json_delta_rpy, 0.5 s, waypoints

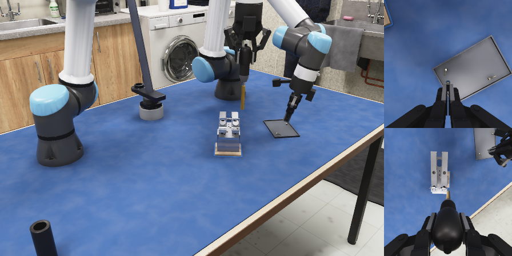R 470 24 337, -4 2 -100, 71 71 -1, 35. L 491 257 83, -21 -14 -97, -42 91 -4, 2. Camera 1119 -760 592, -68 59 -44, 67 75 -1

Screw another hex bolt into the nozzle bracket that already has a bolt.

{"right": {"position": {"x": 18.1, "y": 119.4, "z": 56.3}, "rotation": {"roll": -0.1, "pitch": 0.2, "yaw": 0.0}, "grip": 0.00}, "left": {"position": {"x": 12.1, "y": -14.8, "z": 43.2}, "rotation": {"roll": -14.4, "pitch": 24.0, "yaw": 3.8}, "grip": 0.00}}
